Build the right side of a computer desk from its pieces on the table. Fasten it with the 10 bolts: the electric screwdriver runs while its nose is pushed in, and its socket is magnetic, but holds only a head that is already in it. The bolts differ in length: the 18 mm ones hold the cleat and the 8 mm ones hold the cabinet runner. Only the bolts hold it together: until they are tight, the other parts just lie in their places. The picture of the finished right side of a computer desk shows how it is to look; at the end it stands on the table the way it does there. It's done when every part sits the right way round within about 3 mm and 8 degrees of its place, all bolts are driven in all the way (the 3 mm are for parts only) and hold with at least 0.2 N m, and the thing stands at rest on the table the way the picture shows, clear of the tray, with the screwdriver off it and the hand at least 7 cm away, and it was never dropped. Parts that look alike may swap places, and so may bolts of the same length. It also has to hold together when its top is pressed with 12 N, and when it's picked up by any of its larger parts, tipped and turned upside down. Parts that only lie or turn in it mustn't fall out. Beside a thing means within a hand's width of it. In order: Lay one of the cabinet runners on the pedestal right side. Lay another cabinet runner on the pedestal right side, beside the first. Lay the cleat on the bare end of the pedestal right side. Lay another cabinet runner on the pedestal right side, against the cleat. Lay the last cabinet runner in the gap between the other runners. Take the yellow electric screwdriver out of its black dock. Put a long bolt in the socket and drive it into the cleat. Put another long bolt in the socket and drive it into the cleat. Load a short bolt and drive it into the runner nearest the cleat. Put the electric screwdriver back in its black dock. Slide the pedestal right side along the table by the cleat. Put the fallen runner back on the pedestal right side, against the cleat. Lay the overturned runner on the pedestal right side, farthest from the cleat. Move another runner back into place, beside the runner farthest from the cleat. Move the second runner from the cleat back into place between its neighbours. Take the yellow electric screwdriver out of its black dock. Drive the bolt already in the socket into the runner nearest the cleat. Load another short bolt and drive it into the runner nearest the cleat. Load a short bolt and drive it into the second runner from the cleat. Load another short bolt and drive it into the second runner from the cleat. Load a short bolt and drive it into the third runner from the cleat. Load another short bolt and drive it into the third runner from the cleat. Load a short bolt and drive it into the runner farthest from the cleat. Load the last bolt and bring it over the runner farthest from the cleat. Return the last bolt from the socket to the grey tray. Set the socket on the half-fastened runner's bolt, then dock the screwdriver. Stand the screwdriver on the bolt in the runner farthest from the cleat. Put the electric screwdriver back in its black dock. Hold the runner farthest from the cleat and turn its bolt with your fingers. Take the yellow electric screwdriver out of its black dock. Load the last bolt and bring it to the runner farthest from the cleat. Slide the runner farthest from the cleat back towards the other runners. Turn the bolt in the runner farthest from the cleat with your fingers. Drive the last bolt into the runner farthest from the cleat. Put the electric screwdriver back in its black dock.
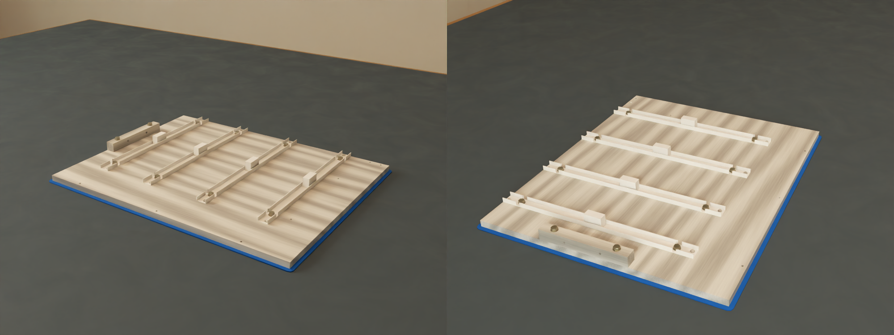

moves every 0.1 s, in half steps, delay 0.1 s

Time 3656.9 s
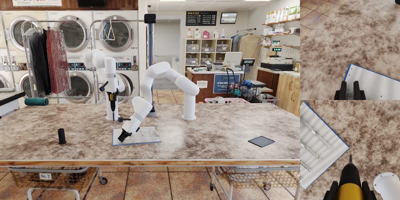C516 R432597605502600500418501557035e382536700 L453647546440571464448500585010e520554649

hold
hold
hold
hold
hold
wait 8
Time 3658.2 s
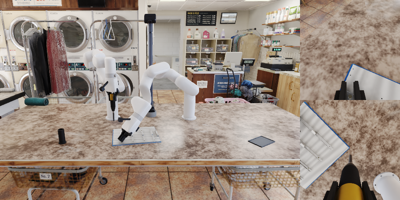C516 R432597605502600500418501557035e382536700 L453647546441571461445500583010e519555651

hold
hold
hold
hold
hold
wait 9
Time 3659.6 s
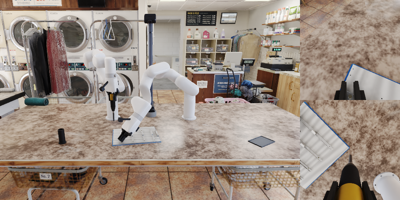C516 R432597605502600500418501557035e382536700 L453647546441571461445500583010e519555651

hold
hold
hold
hold
hold
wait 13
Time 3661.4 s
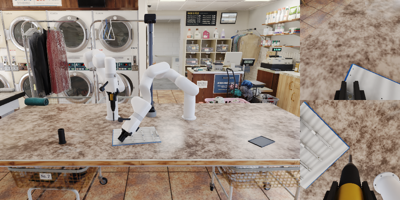C516 R432597605502600500418501557035e382536700 L453647546441571461445500583010e519555651

hold
hold
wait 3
L500500500500500500490
L500502500
hold
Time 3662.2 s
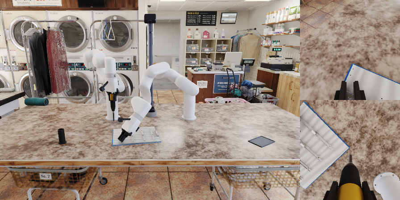C516 R432597605502600500418501557035e382536700 L453647546441571461445500583010e519555651

hold
hold
L500502500
hold
L500504500
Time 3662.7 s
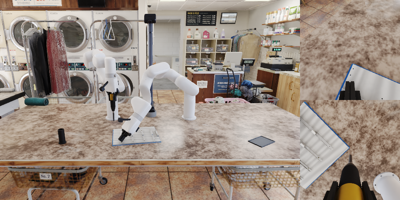C516 R432597605502600500418501557035e382536700 L453648546441571461445500583000e519555651

L500504498
L502506499e502498492
L502508500500502500500
L502508500500514500500
L501508502500528498500
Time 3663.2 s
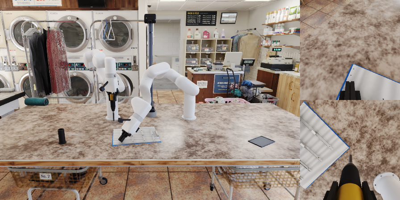C516 R432597605502600500418501557035e382536700 L453648546440570462447500585000e519555650

L501508502500536498500
L501508502502538500500
L501508502502538500500
L501508502500538498500
L501508502500536498500e509508463
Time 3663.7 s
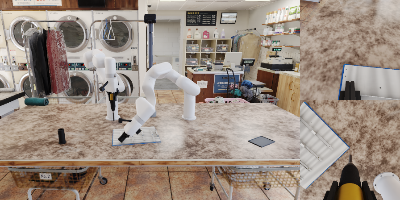C516 R432597605502600500418501557035e382536700 L453648546431571486481501598000e521555642

L501508502500536500500
L503508503502538500500
L503508503502538499500
L503508503500538498500
L503508503500536500500
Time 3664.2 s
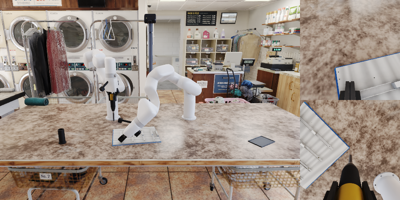C516 R432597605502600500418501557035e382536700 L453648546430571508512500599000e523558633

L503508503502524500500
hold
L501504502500502498500
L501502502
L501500502
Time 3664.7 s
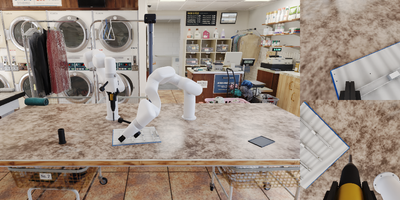C516 R432597605502600500418501557035e382536700 L453648546432571518526500597000e524562628

L501498502500500500514
L500496502500500500510
L498494500500498500500
L498494500500486500500
L500498500500472500500
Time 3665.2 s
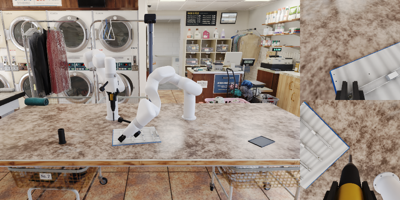C516 R432597605502600500418501557035e382536700 L453647546431571516524500597011e524561629

L498500501500464500500
L500500498500462500500
L500500498500464500500e495478536
L500500500498462500500
L498500501498462500500
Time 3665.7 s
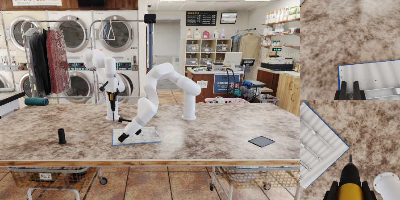C516 R432597605502600500418501557035e382536700 L453647546430571494491500600010e523556638

L497502503500464500500
L500500498500462500500
L498500500500462500500
L498500501500462500500e491502527
L500502500499464498500
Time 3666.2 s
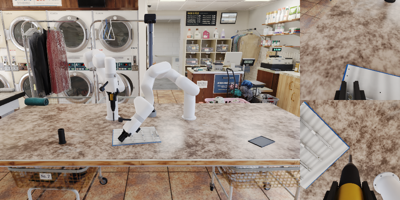C516 R432597605502600500418501557035e382536700 L453647546436571470457500590010e520554647

L500500500498478500500
L498500501498492500500
hold
hold
hold
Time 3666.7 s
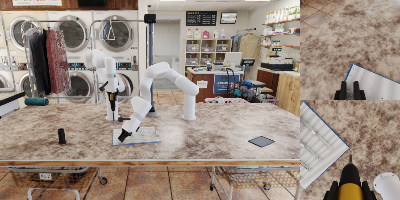C516 R432597605502600500418501557035e382536700 L453647546441571461445500584010e519555651

hold
hold
L500500500500500500490
hold
L500502498
hold
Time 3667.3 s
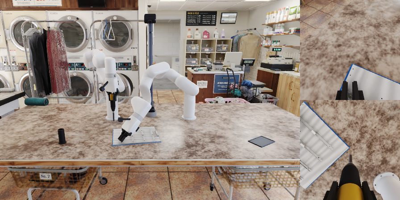C516 R432597605502600500418501557035e382536700 L453647546441571461445501584002e519555651

L500502500
L500504500
L500506500
L500506500
L502506500
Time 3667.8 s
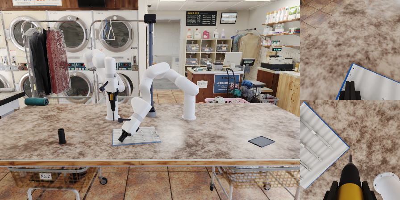C516 R432597605502600500418501557035e382536700 L453648546441571461445501584000e519556651

L502508500500512500500
L502508500502526500500
L502508500502534499500
L501508502500538498500e511498466
L501508502500538498500
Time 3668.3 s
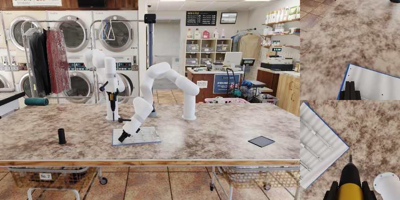C516 R432597605502600500418501557035e382536700 L453648546435571471459500591000e520555648

L501508502502538500500
L501508502502536500500
L503508503500536500500
L503508503500538498500
L501508502500538498500
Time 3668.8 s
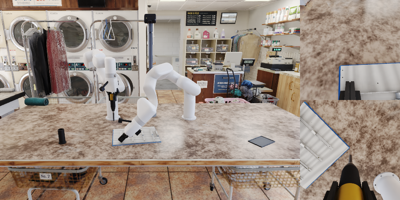C516 R432597605502600500418501557035e382536700 L453648546429571494493501600000e522556639

L503508503500538500500
L503508503502538500500
L503508503502526499500
L503506503500510498500
hold
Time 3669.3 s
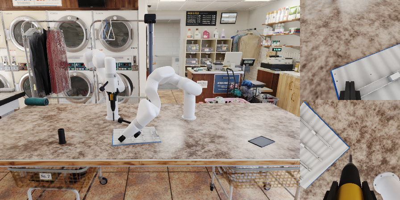C516 R432597605502600500418501557035e382536700 L453648546431571517524500597000e524562629

L501502502
L501500502
L501498502500502500514
L500496500500502500510
L498494500500500500500
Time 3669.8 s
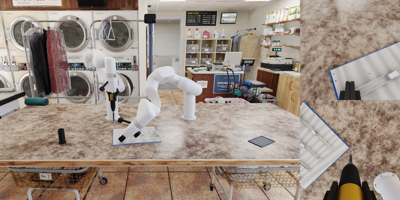C516 R432597605502600500418501557035e382536700 L453648547432571518526500597000e524562629

L498496500500488500500
L500498500500474500500e498476526
L498500500500466500500
L500498498500462500500
L500502502500462500500
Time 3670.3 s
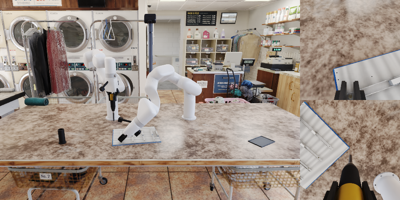C516 R432597605502600500418501557035e382536700 L453647546430571507510500600010e523558634

L500500500500464500500
L498500500500462500500
L498500500498462500500
L500502500498462500500
L500502498500464498500e493498527
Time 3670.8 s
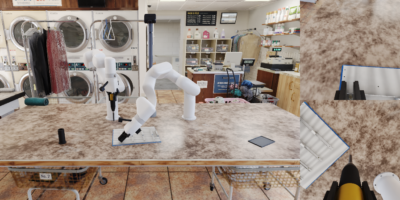C516 R432597605502600500418501557035e382536700 L453647547432571480472500596010e521554646

L500500500500462498500
L498500501500462500500
L497502503498474500500
hold
hold
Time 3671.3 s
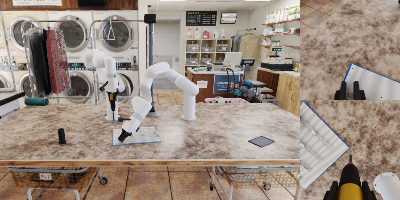C516 R432597605502600500418501557035e382536700 L453647546441571461445500584010e519555651

L500502500500500500500
hold
hold
hold
hold
hold
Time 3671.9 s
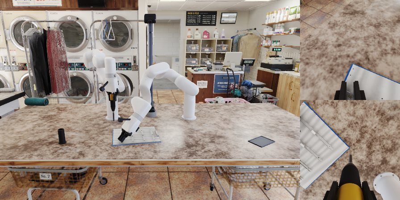C516 R432597605502600500418501557035e382536700 L453648546441571461445500584010e519556651

hold
hold
hold
hold
hold
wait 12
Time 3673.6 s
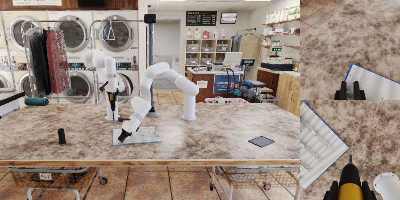C516 R432597605502600500418501557035e382536700 L453648546441571461445500584010e519556651

hold
hold
hold
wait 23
L500500500500500500490
hold
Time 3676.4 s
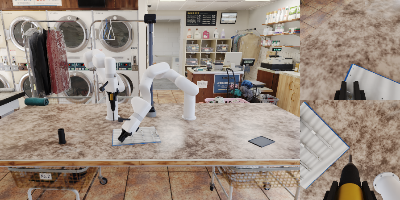C516 R432597605502600500418501557035e382536700 L453648546441571461445500584010e519556651

hold
hold
hold
L500502500
hold
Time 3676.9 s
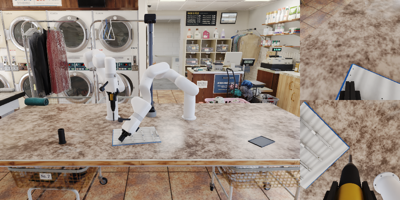C516 R432597605502600500418501557035e382536700 L453648546441571461445500584000e519556651

L500504500
L500504500
L500506500
L500508500
L502508500500512500500
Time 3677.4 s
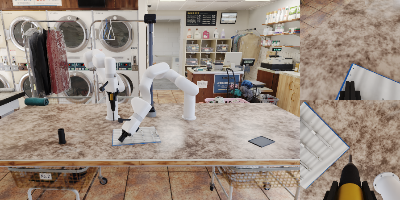C516 R432597605502600500418501557035e382536700 L453648546441571461445500584000e518556651

L501510502500528500500e508494475
L502510500500536498500
L501510502502536499500
L501508502502536499500
L501508502500538500500
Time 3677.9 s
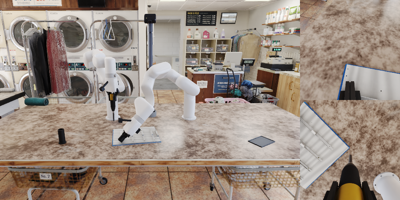C516 R432597605502600500418501557035e382536700 L453648546432571480472500596000e521555644

L501508502500540500500
L502510500502538500500
L504510501502536499500
L503510503500538498500
L503508503500538498500
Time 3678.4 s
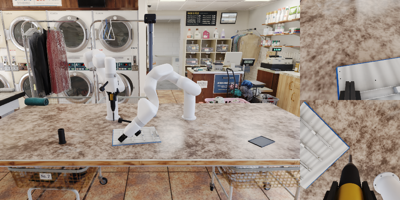C516 R432597605502600500418501557035e382536700 L452648546429571503504500600000e522558637

L504508501500536500500
L504508501500524500500
L504508501502510499500
L504504501
L504502501
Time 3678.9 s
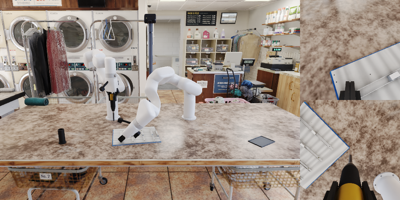C516 R432597605502600500418501557035e382536700 L452648546432571518526500597000e524563629

L501500502500500500500
L501498502500500500514
L500496500500500500510
hold
L498496500500488500500e501484511
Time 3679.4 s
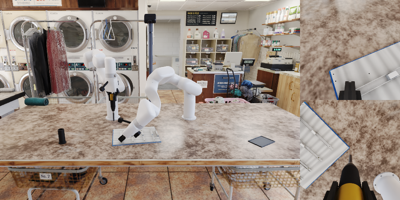C516 R432597605502600500418501557035e382536700 L453648547432571518526500597004e524562629

L500498500500472500500
L498498501500464500500
L500502500500462500500
L502500499498464500500
L500500498499464498500
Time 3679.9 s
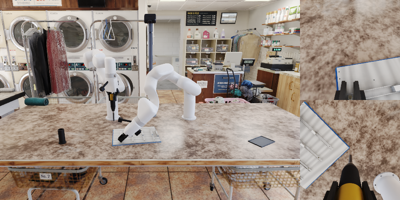C516 R432597605502600500418501557035e382536700 L453647546429571497495500600010e522556638

L498500500500462500500
L500500500500462500500
L502502500500462500500
L498498501498464500500e492498531
L498500500499464498500
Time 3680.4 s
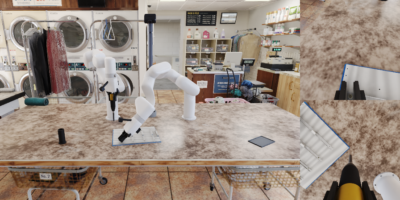C516 R432597605502600500418501557035e382536700 L453647546434571475464500593010e520555646

L500500500500464500500
L500502500500474500500
hold
hold
hold
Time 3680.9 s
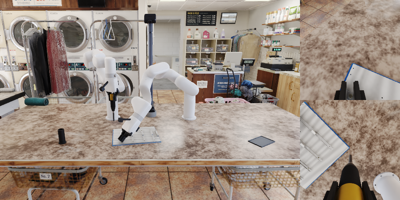C516 R432597605502600500418501557035e382536700 L453647546441571461445500584010e519556652

hold
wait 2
L500500500500500500490
hold
hold
L500502500
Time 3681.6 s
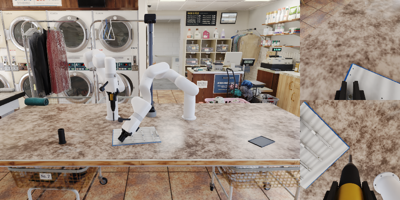C516 R432597605502600500418501557035e382536700 L453647546441571461445500584005e518556652

hold
L500504500
L500504500
L500506500
L500506500
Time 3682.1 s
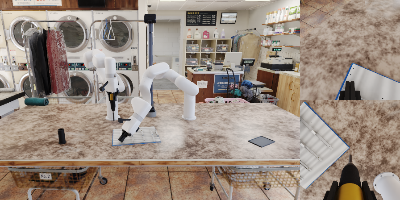C516 R432597605502600500418501557035e382536700 L453648546441571461445500584000e518556652

L500508500500510500500
L500508500500526500500e508496477
L502508500500536500500
L502508500500536498500
L501508502500536498500
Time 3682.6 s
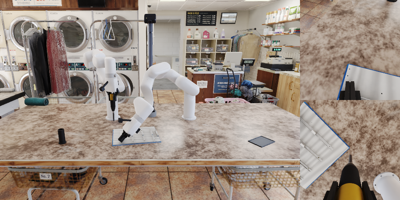C516 R432597605502600500418501557035e382536700 L453648546434570473463500593000e519555648

L501508502500538500500
L501508502500538500500
L503508503500538498500
L503508503500538498500
L504508501502538500500e512518453
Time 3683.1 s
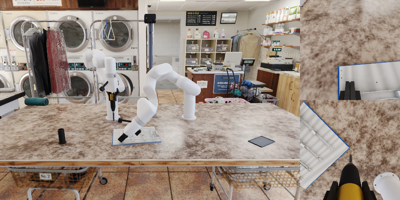C516 R432597605502600500418501557035e382536700 L452648546430571497496501600000e521557640

L504508501502538500500
L504508501500538498500
L503508503500526498500
hold
L504504501
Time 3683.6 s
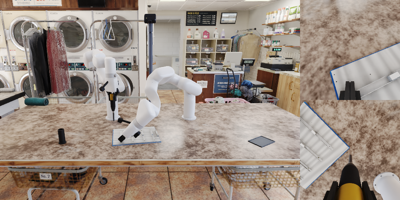C516 R432597605502600500418501557035e382536700 L452648547431571517525501597000e524562629

L502502500
L502500500
L502498500500502500514
L502496500500502500510
L500494500500500500500
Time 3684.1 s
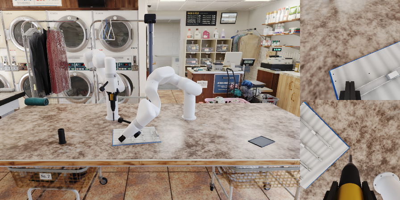C516 R432597605502600500418501557035e382536700 L453648547432571518526500597000e524562629

L498494500500488500500
L498498500500474500500
L498502500500466500500
L500500500500464500500
L500500500500462500500
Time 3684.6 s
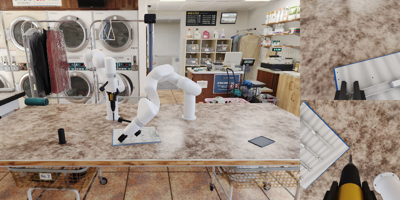C516 R432597605502600500418501557035e382536700 L453647546429571504506500600010e523559634

L500500500498462500500e495482536
L500502500498462500500
L498500500500462500500
L498502501500464500500
L500500500498464500500
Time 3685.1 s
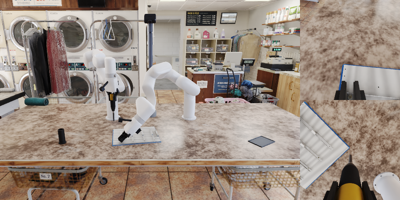C516 R432597605502600500418501557035e382536700 L453647546433571478469500595010e520555646

L500500498499462498500
L500502500500462498500
L500500500500474500500
L500500500498490500500
L500500498
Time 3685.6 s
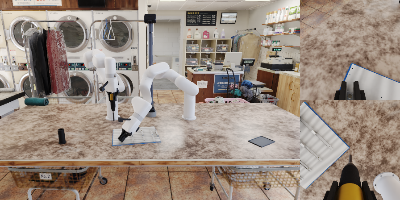C516 R432597605502600500418501557035e382536700 L453647546441571461445500584010e518556652

L498502501500500500500
hold
hold
hold
hold
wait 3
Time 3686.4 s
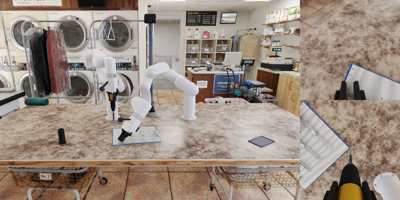C516 R432597605502600500418501557035e382536700 L453648546441571461445500584010e518556652

hold
hold
hold
hold
hold
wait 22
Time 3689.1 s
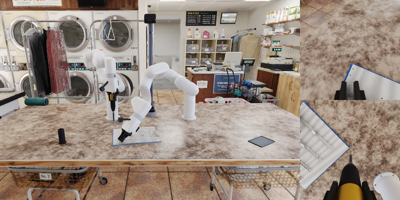C516 R432597605502600500418501557035e382536700 L453648546441571461445500584010e518556652

hold
hold
hold
hold
hold
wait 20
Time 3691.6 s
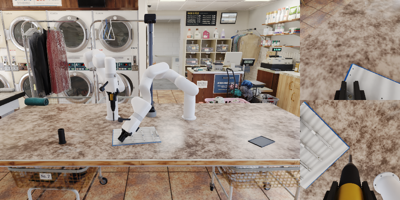C516 R432597605502600500418501557035e382536700 L453648546441571461445500584010e518556652

hold
hold
hold
hold
hold
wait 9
